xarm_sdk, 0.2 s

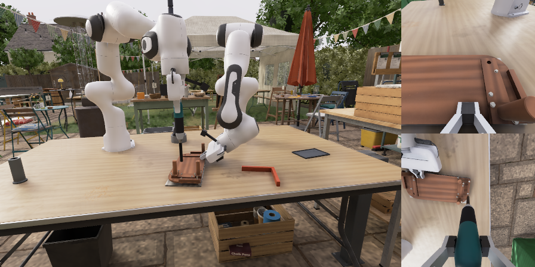R 592 -14 290, 0 1 -100, 99 -12 0, 31. L 395 94 34, -21 -83 -52, -97 24 -1, 0. Camera 1301 -38 380, -96 13 -25, 14 99 -3
right.set_servo_cartesian([592.4, -14.2, 289.9, 179.8, -0.9, 82.8])
right.set_gripper_position(332)
left.set_servo_cartesian([394.9, 94.1, 34.5, -179.4, -58.4, -104.7])
left.set_gripper_position(0)

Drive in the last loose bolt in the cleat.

right.set_servo_cartesian([598.6, 11.2, 293.9, 180.1, -0.4, 86.3])
right.set_gripper_position(229)
left.set_servo_cartesian([393.1, 94.1, 28.6, -179.9, -58.0, -104.2])
left.set_gripper_position(1)
